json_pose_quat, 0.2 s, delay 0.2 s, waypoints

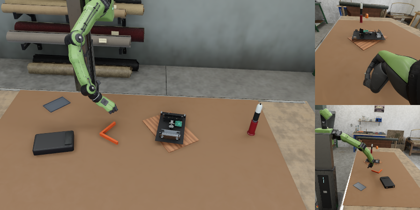R 173 -581 824, 13 44 -89, 86 -49 -11, 0, tips 18 38 106, 19 51 108, 7 45 63, -10 43 55. Base. Camera 397 -2012 1953, 3 80 -60, 100 0 4
{"arm": {"position": [0.173, -0.581, 0.824], "rotation": [0.161, -0.846, -0.478, -0.170], "gripper": 0.000, "thumb": [0.018, 0.038, 0.106], "index": [0.019, 0.051, 0.108], "middle": [0.007, 0.045, 0.063], "ring": [-0.010, 0.043, 0.055]}, "base": [0.000, 0.000, 0.000]}

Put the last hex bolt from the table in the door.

{"arm": {"position": [0.174, -0.578, 0.855], "rotation": [0.217, -0.824, -0.492, -0.180], "thumb": [0.018, 0.044, 0.104], "index": [0.020, 0.045, 0.104], "ring": [-0.010, 0.042, 0.056]}, "base": [-0.001, 0.000, 0.001]}
